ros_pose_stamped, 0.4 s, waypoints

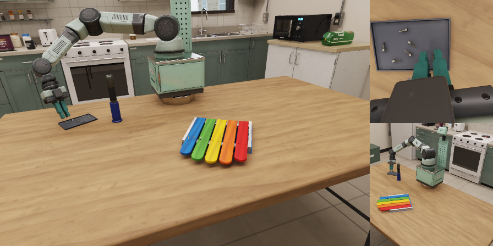R 100 -565 42, 34 23 -91, 56 -83 0, 11. Camera 1168 -337 431, -86 28 -43, 32 95 -4
pose: {position: {x: 0.0999, y: -0.5651, z: 0.0425}, orientation: {x: -0.935, y: -0.285, z: -0.202, w: 0.062}}
gripper: {position: 0.0111}

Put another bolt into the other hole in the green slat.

pose: {position: {x: 0.0933, y: -0.5711, z: 0.0256}, orientation: {x: -0.864, y: -0.267, z: -0.408, w: 0.127}}
